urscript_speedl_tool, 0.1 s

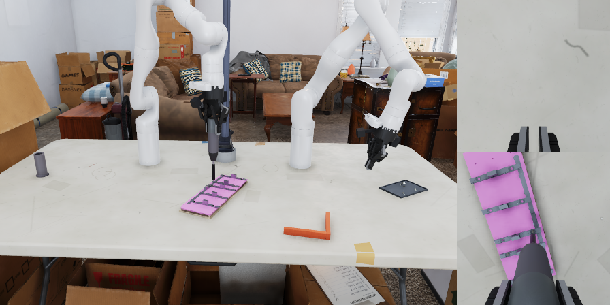R -53 343 1254, 0 100 1, -75 -1 66, 38. L 511 474 1251, -25 96 11, 3 -11 99, 8. Camera 585, 0 33 94, 100 0 0

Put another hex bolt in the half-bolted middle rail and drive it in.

speedl(in_tool([0.000, 0.000, 0.000, 0.00, 0.00, 0.00]), a=5) # right
rq_move(171) # right
speedl(in_tool([-0.208, 0.033, -0.042, 0.16, -0.29, -0.15]), a=5) # left
rq_move(228) # left
